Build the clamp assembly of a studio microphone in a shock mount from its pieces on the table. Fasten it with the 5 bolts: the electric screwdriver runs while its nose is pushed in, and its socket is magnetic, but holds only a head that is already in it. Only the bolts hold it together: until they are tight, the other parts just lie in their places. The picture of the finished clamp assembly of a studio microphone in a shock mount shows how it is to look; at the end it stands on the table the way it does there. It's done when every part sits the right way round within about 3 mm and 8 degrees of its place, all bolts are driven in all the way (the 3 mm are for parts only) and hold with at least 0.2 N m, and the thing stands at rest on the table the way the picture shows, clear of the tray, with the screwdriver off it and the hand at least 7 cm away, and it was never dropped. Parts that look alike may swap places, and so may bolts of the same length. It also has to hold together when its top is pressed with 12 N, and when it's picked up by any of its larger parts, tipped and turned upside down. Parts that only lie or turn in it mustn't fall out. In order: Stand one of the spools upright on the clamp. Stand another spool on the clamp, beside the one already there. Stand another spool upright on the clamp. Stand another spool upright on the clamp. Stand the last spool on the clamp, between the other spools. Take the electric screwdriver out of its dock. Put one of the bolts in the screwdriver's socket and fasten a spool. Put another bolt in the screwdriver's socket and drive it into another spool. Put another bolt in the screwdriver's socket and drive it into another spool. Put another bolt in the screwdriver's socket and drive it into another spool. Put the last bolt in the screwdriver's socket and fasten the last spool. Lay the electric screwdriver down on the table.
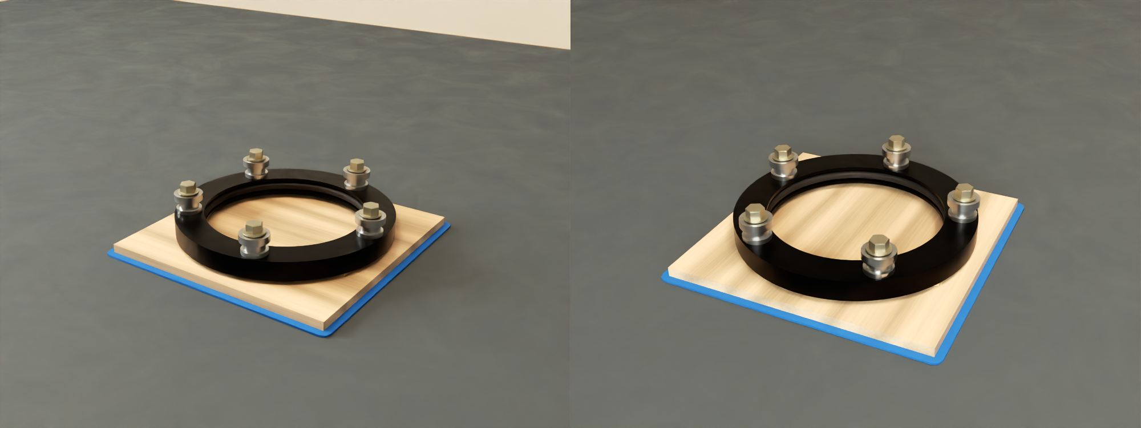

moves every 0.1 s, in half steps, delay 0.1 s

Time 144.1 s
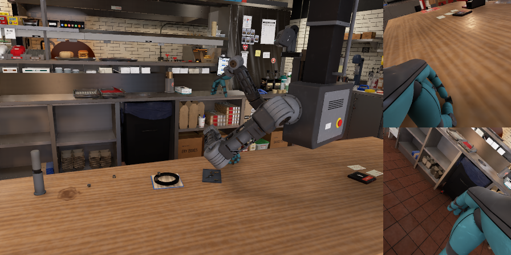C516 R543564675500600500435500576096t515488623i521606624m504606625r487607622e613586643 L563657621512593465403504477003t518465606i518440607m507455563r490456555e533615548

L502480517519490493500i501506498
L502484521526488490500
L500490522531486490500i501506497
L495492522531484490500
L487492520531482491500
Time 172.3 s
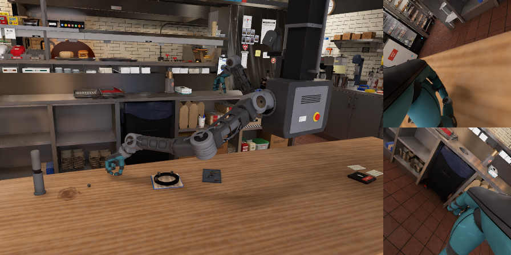C516 R548564719500600500447500585096t515488623i521606624m504606625r487607622e613586678 L407654565487596476593503462004t518467606i518441608m506455563r490457555e516596526

L501500502469502513500
L501500502467500514500
L501502502467498514500
L502500504469500513500
L503500501468500511500
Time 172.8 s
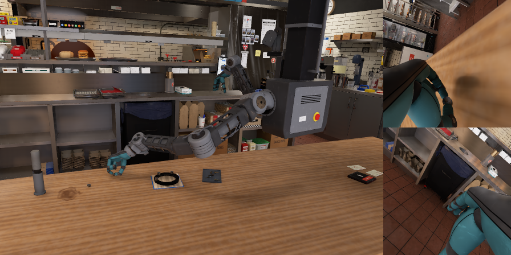C516 R548564719500600500447500585096t515488623i521606624m504606625r487607622e613586678 L407654565475580446592503461004t518467606i518441608m506455563r490457555e513596528

L502502499466500512500
L501504502469500513500
L502506504472500511500
L501506502476500510500t499495497
L498504501481500507500
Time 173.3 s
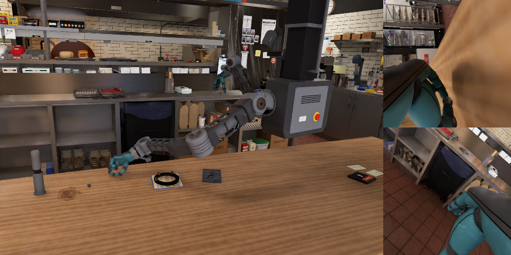C516 R548564719500600500447500585096t515488623i521606624m504606625r487607622e613586678 L407654564468561428592502460004t518467606i518441608m506455563r490457555e512597532

L498504501488500503500
L500502500495500503500
hold
hold
L500502500
hold
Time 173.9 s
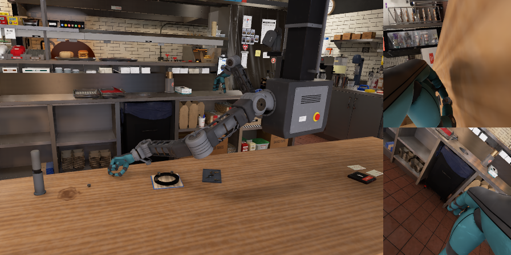C516 R548564719500600500447500585096t515488623i521606624m504606625r487607622e613586678 L407654564466554423592502460004t517467606i518441608m506455563r490457555e511599535

hold
L501504502
L501506502
L500508500
L500508500
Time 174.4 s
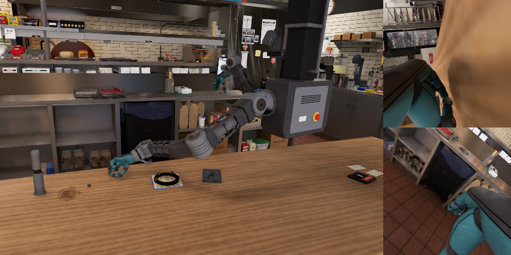C516 R548564719500600500447500585096t515488623i521606624m504606625r487607622e613586678 L407655564466554423592502460004t517467606i518441608m506455563r490457555e512600535

L498506501
L500500500t501495497
L502498499
hold
hold
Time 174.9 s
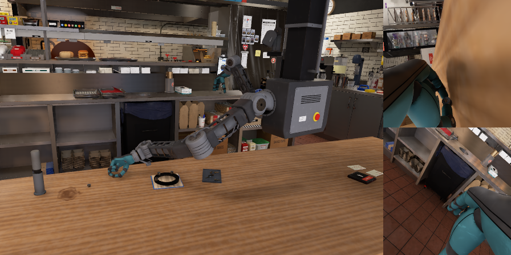C516 R548564719500600500447500585096t515488623i521606624m504606625r487607622e613586678 L407656564466554423592502460003t517467606i518441608m506455563r490457555e512600535

hold
hold
Lt501496498i501506497
Lt500499499i500502499
Lt500501500i500499500
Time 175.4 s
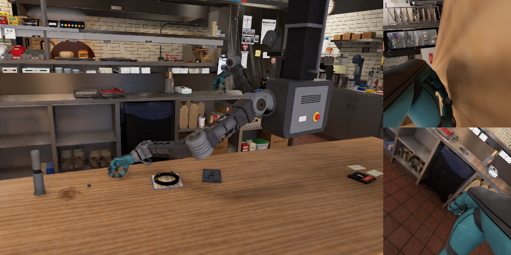C516 R548564719500600500447500585096t515488623i521606624m504606625r487607622e613586678 L407655564466554423592502460003t517467606i518441608m506455563r490457555e512600535

Lt500504500i500497500
Lt500506501i500494500
Lt500507500i499492499m500501505r500502505
Lt500503500m500501506r500501505
Li499497500m500500506r500501505
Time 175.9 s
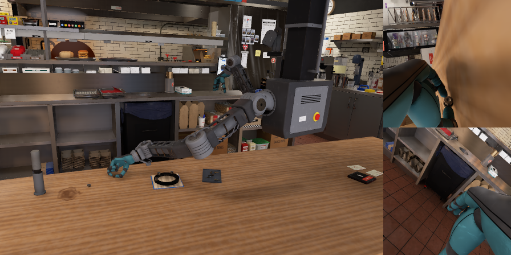C516 R548564719500600500447500585096t515488623i521606624m504606625r487607622e613586678 L407655564466554423592502460012t517473607i518435608m506455564r490458556e512600535

Lm500500506r500501506
Lm500500505
Lm500501504r500501504
hold
Lr500500501
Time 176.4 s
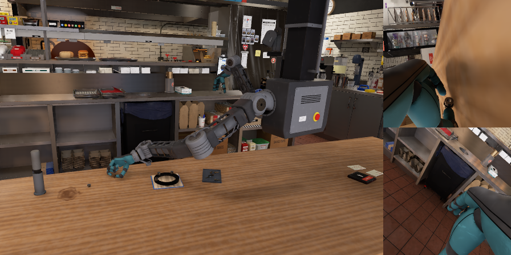C516 R548564719500600500447500585096t515488623i521606624m504606625r487607622e613586678 L407655564466554423592502460014t517474607i517432608m506457574r490460566e512600535

hold
L500500500502500499500
L500500500505500497500
L500498500511500495500
L502498499519500493500
L501496497524500490500
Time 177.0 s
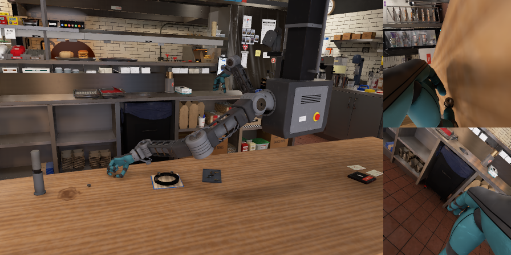C516 R548564719500600500447500585096t515488623i521606624m504606625r487607622e613586678 L407655564467560427592502460014t517474607i517432608m506457574r490460566e512599535

L501496497530500488500
L500496500533500486500
L499494498533500486500
L499492498533500486500
L499494498533500486500
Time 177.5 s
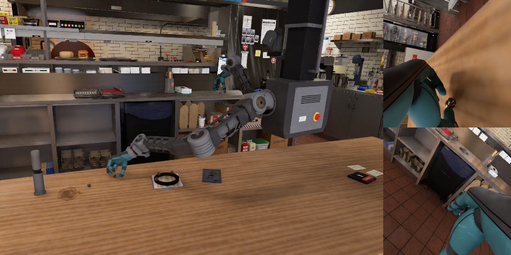C516 R548564719500600500447500585096t515488623i521606624m504606625r487607622e613586678 L408655565476582448592502461014t517474607i517432608m506457574r490460566e513596529

L499496498534500488500
L499498498534500488500
L499500498533500486500
L499500498531500487500
L499500498531500487500
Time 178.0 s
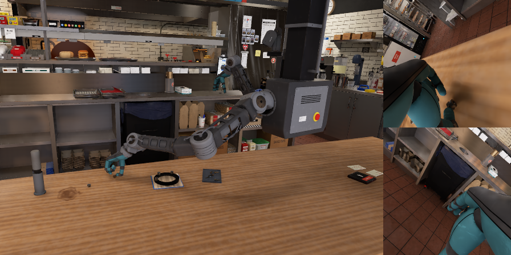C516 R548564719500600500447500585096t515488623i521606624m504606625r487607622e613586678 L408655566487596476592503462014t517474607i517432608m506457574r490460566e515596526

L499502498533500486500
L499500498534500488500
L499500498534500488500
L498502496533500486500
L496500495533498486500
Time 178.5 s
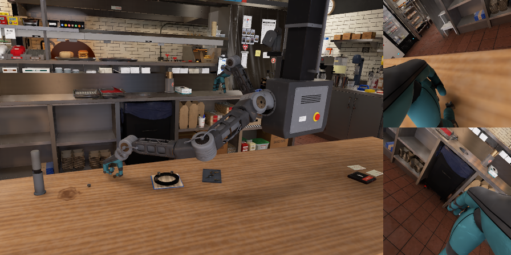C516 R548564719500600500447500585096t515488623i521606624m504606625r487607622e613586678 L408655566501599510593503463014t517474607i517432608m506457574r490460566e516599528

L493500495531498487500
L492498493528500489500
L492498493524500490500
L495500494517500494500
L497502495510500497500
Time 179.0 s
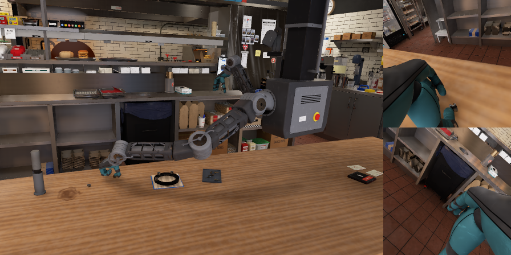C516 R548564719500600500447500585096t515488623i521606624m504606625r487607622e613586678 L406655566510593534593503464014t517474607i517432608m506457574r490460566e512600534

L499502498504500498500
hold
hold
hold
hold
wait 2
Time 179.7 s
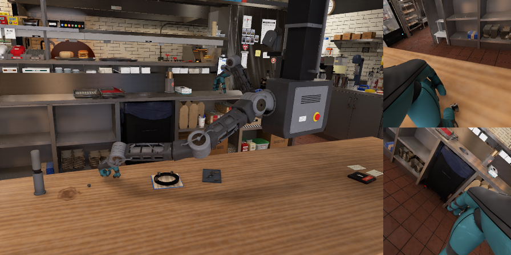C516 R548564719500600500447500585096t515488623i521606624m504606625r487607622e613586678 L406655565511593536593503464014t517474607i517432608m506457574r490460566e511599535

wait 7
L502500499
L503498501500498500500
L505498502500494500500
L508500503500492500500
L510500502500490500500
L511502504500492500500e516504479
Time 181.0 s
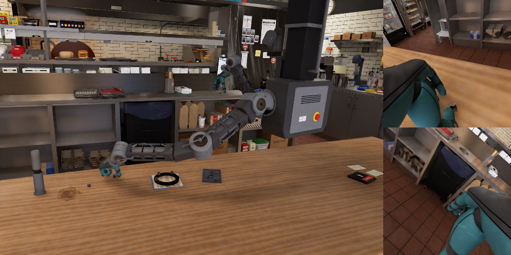C516 R548564719500600500447500585096t515488623i521606624m504606625r487607622e613586678 L408654566509593536595503468014t517474607i517432608m506457574r490460566e515601532

L508506503502494499500
L504508503
L501510502
L500510500
L500508500
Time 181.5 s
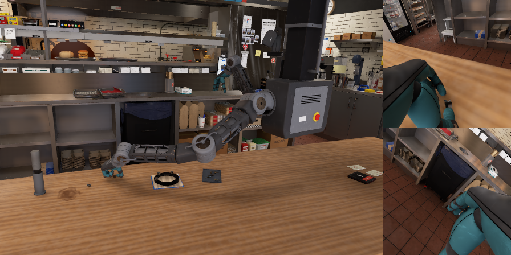C516 R548564719500600500447500585096t515488623i521606624m504606625r487607622e613586678 L409656566508593537596503472014t517474607i517432608m506457574r490460566e516602530

L500506500
L499506498
L499506498
hold
L500504500
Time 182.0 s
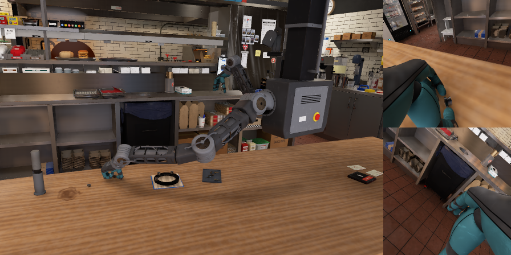C516 R548564719500600500447500585096t515488623i521606624m504606625r487607622e613586678 L409658566508593537596503472014t517474607i517432608m506457574r490460566e516602531

L500506500
L500500500
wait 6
Lt500499499i500502499
Lt500496499i501504499m500500498r500500498
Lt500494498i501506498m500500497r500500497
Lt500494498i501505498m500500497r500500497
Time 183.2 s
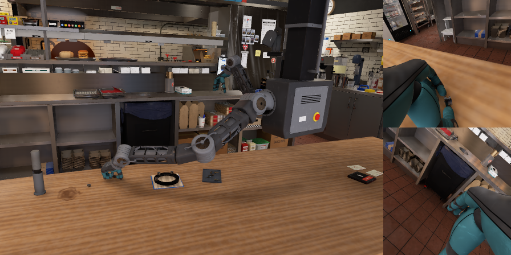C516 R548564719500600500447500585096t515488623i521606624m504606625r487607622e613586678 L409658566508593537596503472010t517471606i518435607m507457573r490460565e516603531

Lt501495499i501504499m500500497r500500497
Lm500500497r500500497
L500502500t500497500i500503500m500500497r500500497
Lt500497499i500504499m500500497r500500497
Lt500496499i500505499m500500497r500499497
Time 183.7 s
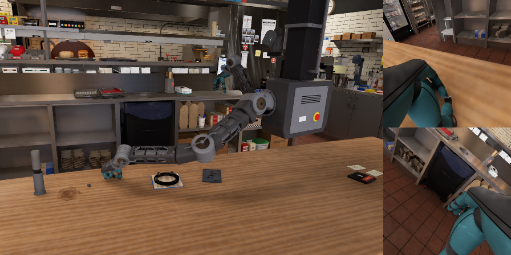C516 R548564719500600500447500585096t515488623i521606624m504606625r487607622e613586678 L409658566508593537596503472003t518466605i518439606m507457568r490460560e516603531

L500504500t500496499m500500497
Lt500495499i501505498m500500497r500499498
Lm500499498r500499498
hold
Li501505498m500499499r500499499
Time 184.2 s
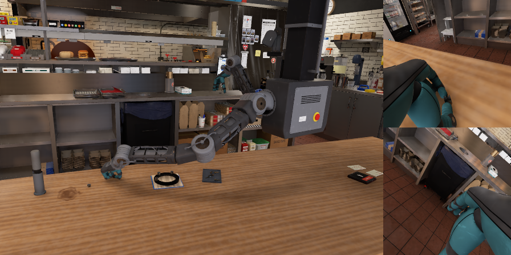C516 R548564719500600500447500585096t515488623i521606624m504606625r487607622e613586678 L409658566508593537596503472003t518466605i518440607m507456564r490458556e516603532

Lm500499499
Lr500499500e505520515
hold
hold
hold
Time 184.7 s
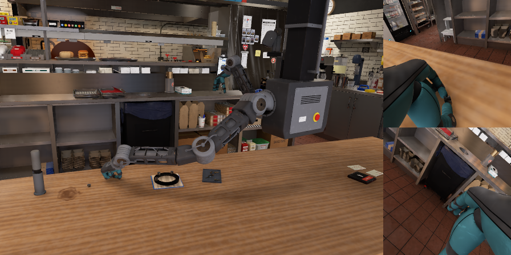C516 R548564719500600500447500585096t515488623i521606624m504606625r487607622e613586678 L409658566508593537596503472003t518466605i519440607m507455563r490457556e516605533

hold
hold
hold
L503498501
L503492501498500501500
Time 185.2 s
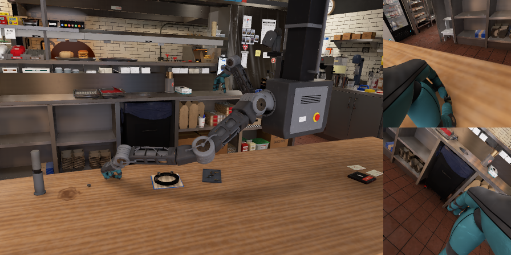C516 R548564719500600500447500585096t515488623i521606624m504606625r487607622e613586678 L409658566508593537596503472003t517466605i519440607m507455563r490457556e516605533

L509484500497504504500
L514476497495508509500
L524476495494514514500t501494498
L536478496490520520500
L544480494489522523500
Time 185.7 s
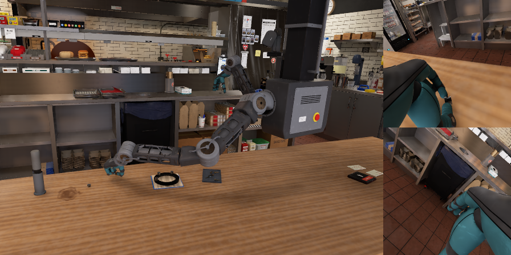C516 R548564719500600500447500585096t515488623i521606624m504606625r487607622e613586678 L413653565502595532593510464003t517465606i518440607m507455563r490457556e521606529

L547482492488524526500i501506498
L545486492488524526500
L542490491488524526500
L542492491488526526500
L544492490488526526500
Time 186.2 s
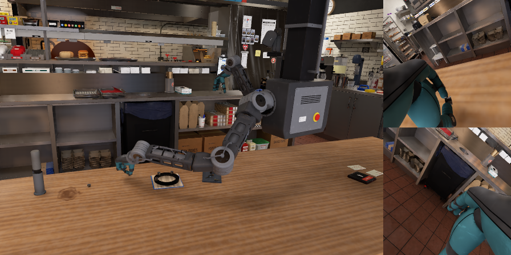C516 R548564719500600500447500585096t515488623i521606624m504606625r487607622e613586678 L424649563485596522578526443003t517465606i519440608m507455563r490457556e535611520

L544492490487524524500
L545492492487524524500
L543492492490524525500
L544494490490524525500
L544496490487524524500
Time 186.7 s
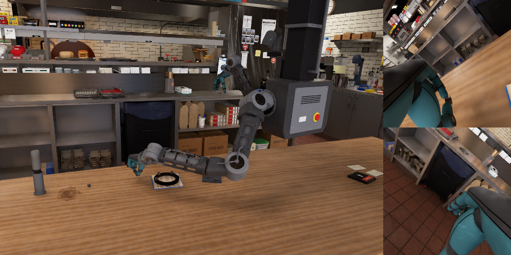C516 R548564719500600500447500585096t515488623i521606624m504606625r487607622e613586678 L437646560464592516552534422003t518465606i519440608m507455563r490457556e552616515

L543496492487524524500
L543498492488524526500
L542500491488524526500
L544502490487524524500
L544500490487526524500
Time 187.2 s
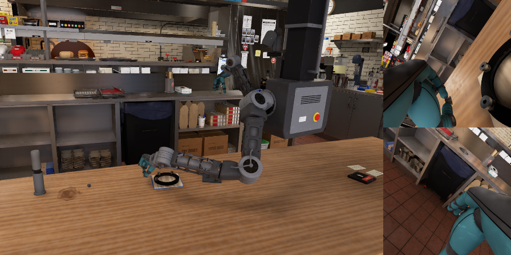C516 R548564719500600500447500585096t515488623i521606624m504606625r487607622e613586678 L447646557448584515528534410003t518465606i519440608m507455563r490457556e563618515

L544500490488526526500
L544502490488524526500
L544504490488524526500
L543504488488524526500
L540504487487524524500
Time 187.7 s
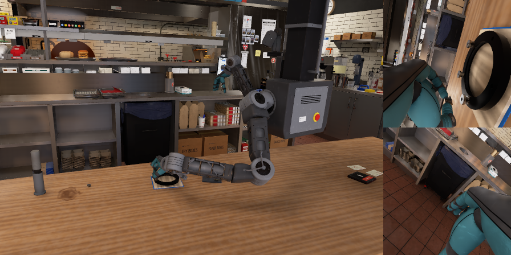C516 R548564719500600500447500585096t515488623i521606624m504606625r487607622e613586678 L459645555433571520498526403003t518465606i519440608m507455563r490457556e575620516

L541506489487524524500
L541506489488524526500
L543508488488524526500
L540510487487524524500e532494502
L536512487489522523500
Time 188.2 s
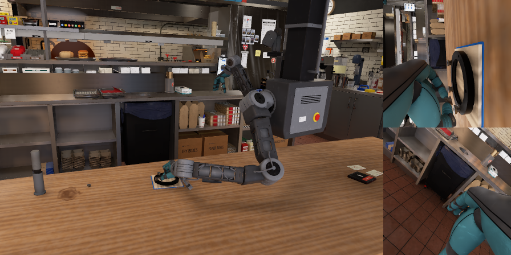C516 R548564719500600500447500585096t515488623i521606624m504606625r487607622e613586678 L470647552423556529472511405003t518465606i519440608m507455563r490457556e585621518

L528512489491516518500
L519510493495510512500
L510504497496506506500
hold
L499500498
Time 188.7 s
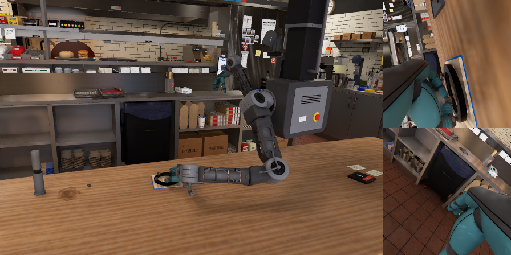C516 R548564719500600500447500585096t515488623i521606624m504606625r487607622e613586678 L475648550420548535460500408003t518465606i519440608m507455563r490457556e590620519

hold
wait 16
L500502500
L501506502
L503510501
L502510499
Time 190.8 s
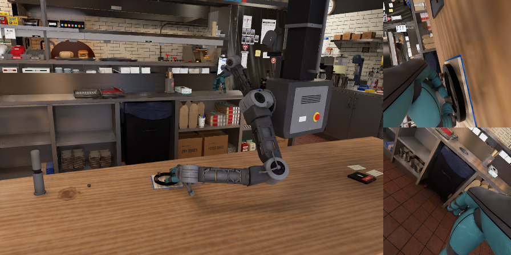C516 R548564719500600500447500585096t515488623i521606624m504606625r487607622e613586678 L475649550420549535460500408003t518465606i519440608m507455563r490457556e590620519

L500508500
L498506501
L499506503
L500498500
hold
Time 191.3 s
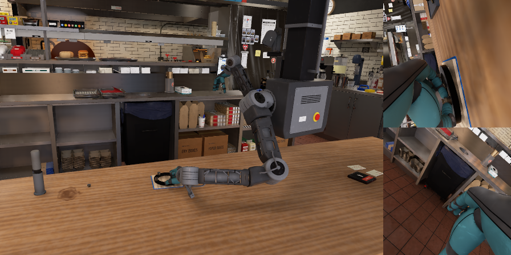C516 R548564719500600500447500585096t515488623i521606624m504606625r487607622e613586678 L475651550420548535460500408003t517465606i519440608m507455563r490457556e590621520

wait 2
L500500500
hold
Lt501496498i500505497
Lt500498499i500502499
Lt500501500i500499500
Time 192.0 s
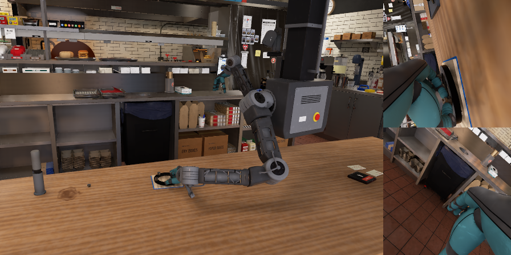C516 R548564719500600500447500585096t515488623i521606624m504606625r487607622e613586678 L476651550420549535460500408003t518466606i518440608m507455563r490457556e590621520

Lt500503500i500497500
Lt500505500i500495500
Lt500506501i500494500m500501504r500501504
Lt500504500i500496500m500501506r500501505
Li499499500m500500506r500501505
